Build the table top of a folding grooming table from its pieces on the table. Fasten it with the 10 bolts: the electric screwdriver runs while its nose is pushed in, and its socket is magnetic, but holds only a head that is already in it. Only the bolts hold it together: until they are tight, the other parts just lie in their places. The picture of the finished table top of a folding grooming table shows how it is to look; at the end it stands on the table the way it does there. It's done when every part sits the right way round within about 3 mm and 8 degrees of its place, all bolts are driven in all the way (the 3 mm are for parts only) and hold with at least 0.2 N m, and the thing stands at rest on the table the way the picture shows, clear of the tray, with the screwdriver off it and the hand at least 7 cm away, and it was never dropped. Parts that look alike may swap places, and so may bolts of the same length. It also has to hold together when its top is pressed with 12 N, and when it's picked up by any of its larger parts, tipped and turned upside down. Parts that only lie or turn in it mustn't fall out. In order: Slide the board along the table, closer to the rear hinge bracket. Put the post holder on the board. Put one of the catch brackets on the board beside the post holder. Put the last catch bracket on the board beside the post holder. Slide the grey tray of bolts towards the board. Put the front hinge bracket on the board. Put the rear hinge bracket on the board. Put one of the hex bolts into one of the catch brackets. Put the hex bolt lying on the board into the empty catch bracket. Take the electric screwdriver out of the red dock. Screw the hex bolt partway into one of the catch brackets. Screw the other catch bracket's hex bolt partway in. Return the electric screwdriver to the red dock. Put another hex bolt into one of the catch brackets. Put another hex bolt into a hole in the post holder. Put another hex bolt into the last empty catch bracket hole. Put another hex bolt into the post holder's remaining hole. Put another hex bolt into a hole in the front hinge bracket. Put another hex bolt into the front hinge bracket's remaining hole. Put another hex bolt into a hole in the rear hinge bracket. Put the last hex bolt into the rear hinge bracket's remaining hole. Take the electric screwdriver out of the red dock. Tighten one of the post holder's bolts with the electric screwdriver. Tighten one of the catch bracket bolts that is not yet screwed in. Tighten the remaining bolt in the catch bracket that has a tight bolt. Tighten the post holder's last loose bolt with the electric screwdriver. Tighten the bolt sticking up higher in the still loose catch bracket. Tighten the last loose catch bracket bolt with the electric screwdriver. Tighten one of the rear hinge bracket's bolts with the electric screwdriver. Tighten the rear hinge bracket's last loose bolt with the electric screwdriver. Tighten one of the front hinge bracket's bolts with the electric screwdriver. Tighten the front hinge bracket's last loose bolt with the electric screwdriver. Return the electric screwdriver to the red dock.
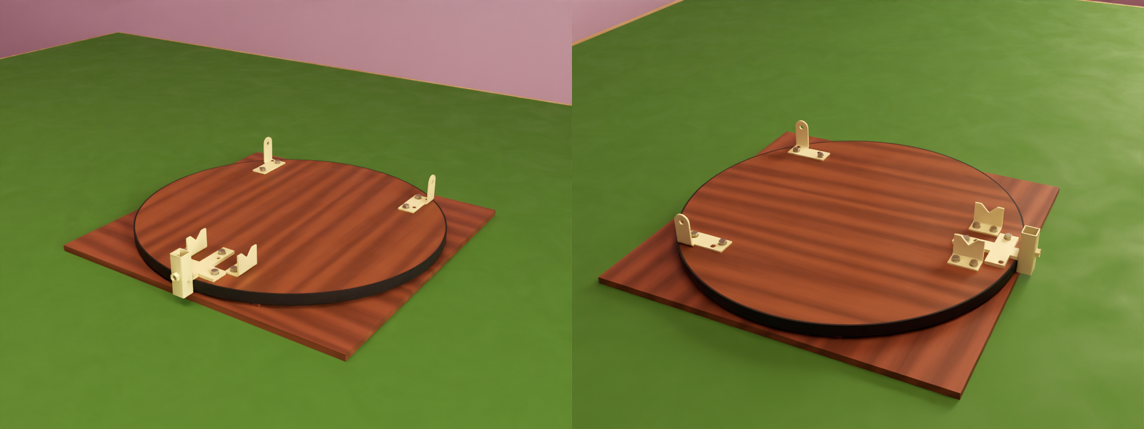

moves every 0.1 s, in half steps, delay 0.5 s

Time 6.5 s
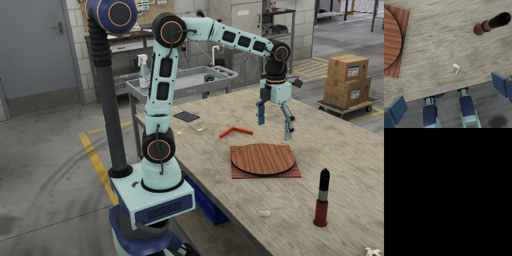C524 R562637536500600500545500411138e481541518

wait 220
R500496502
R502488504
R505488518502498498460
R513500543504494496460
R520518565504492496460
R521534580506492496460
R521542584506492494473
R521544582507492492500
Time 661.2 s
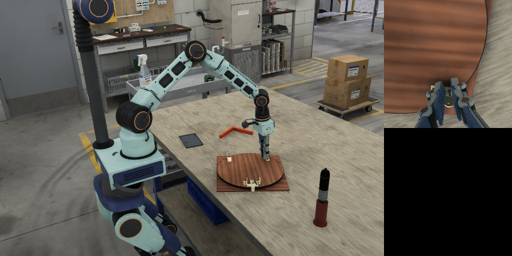C524 R573707624508600503467500594013e496584622

R456498529494424500500
R456500527494422500500
R456502527494422500500
R454502527494422500500
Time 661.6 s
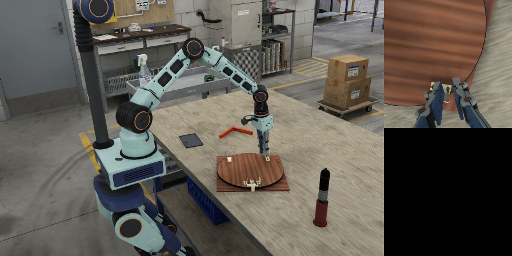C524 R570702625508600503454501589017e493580621

R454500529496422500500
R454500529496422500500
R456500527494422500500
R456500527494422500500
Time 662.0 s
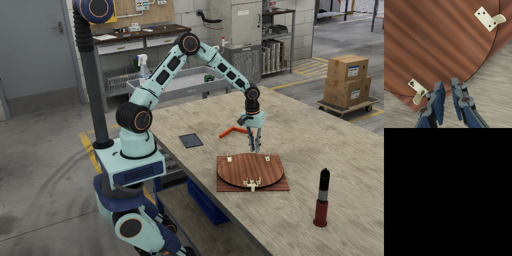C524 R561701632507600502413505549014e489574620

R454500527494424502500
R454500527496424502500
R452500529496422502500
R454500527496422500500
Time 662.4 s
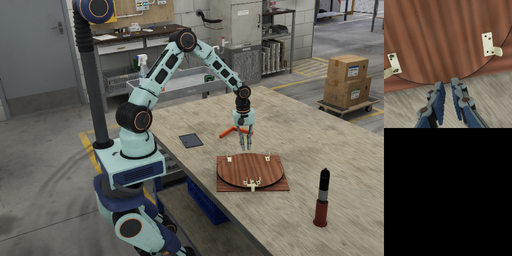C524 R551702638506600502400507493014e486569618

R456500527496422500500
R456502527496422500500
R456502527496422502500
R456500527496424502500
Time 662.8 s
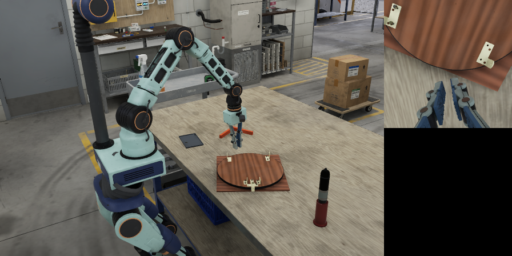C524 R540702644505600501421505438014e483566616

R456500527496422502500
R456500527496424500500
R456500529498424500500
R454500529498422502500
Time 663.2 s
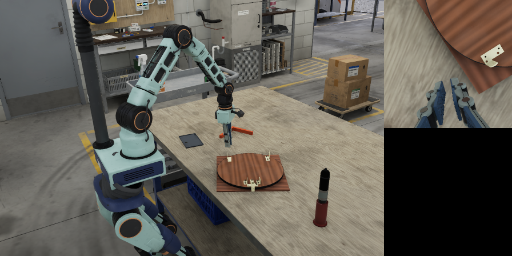C524 R530702649505600501470503405014e482564615

R454502527496420502500
R456502527496422500500
R454502529498424500500
R454500529498424502500
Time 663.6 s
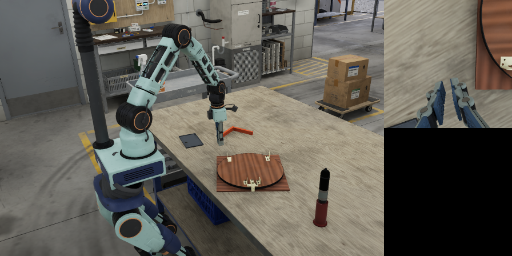C524 R521702655505600500527499404014e481563614

R454500527498422502500
R456502527498422502500e514508497
R456502529498422502500
R456500529498422502500
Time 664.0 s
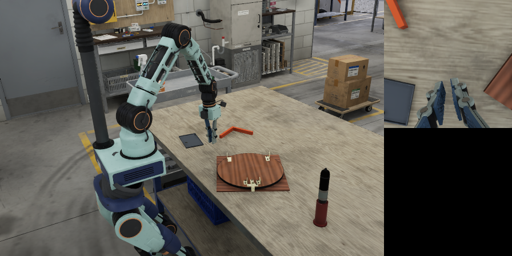C524 R511702661504600500577497436013e480563614

R454500529500422502500
R454500527500422502500
R454500527498422500500
R456500529500422500500
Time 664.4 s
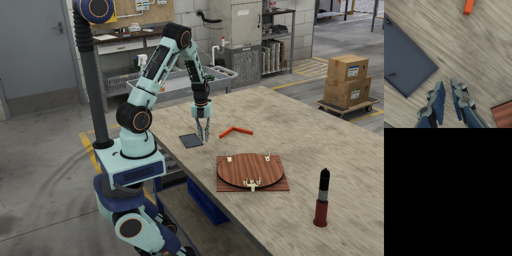C524 R502702667503600501599497488014e482563614

R456500527500424502500
R458500525500428502500
R462502524500436502500
R473502516500454500500
